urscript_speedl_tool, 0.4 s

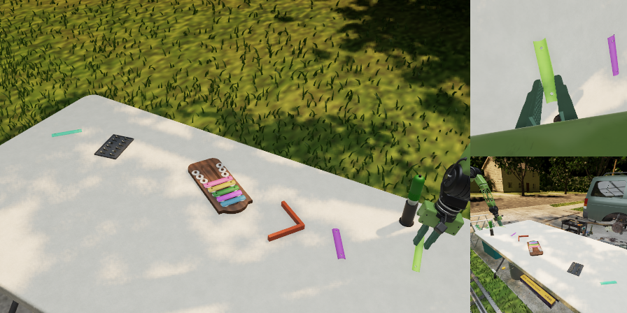R 552 1051 1001, -30 95 -5, -94 -28 21, 22. Base. Camera 1123, 1 59 81, 100 -1 0

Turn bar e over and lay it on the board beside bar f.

speedl(in_tool([-0.048, 0.089, -0.015, -0.14, -0.53, -0.47]), a=5)
rq_move(215)
set_base([0.000, 0.000, 0.000])
